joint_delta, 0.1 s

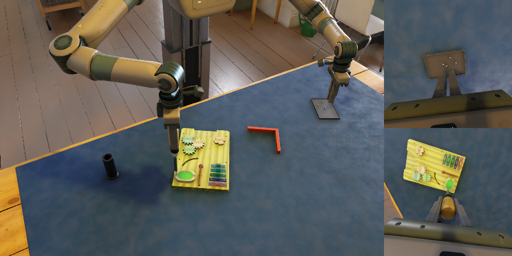R joints 52 61 -60 110 -108 91 -20, 533 -383 971, 1 1 -100, 90 -43 0, 34. L joints 16 48 -28 102 46 -94 89, 500 433 818, 2 7 -100, -88 47 2, 8. Torso joints 846. Base. Camera 1206 -673 1736, -64 34 -69, 47 88 0

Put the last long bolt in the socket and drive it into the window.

R501500500501500501500466 L480475530489461493631501 B500500500
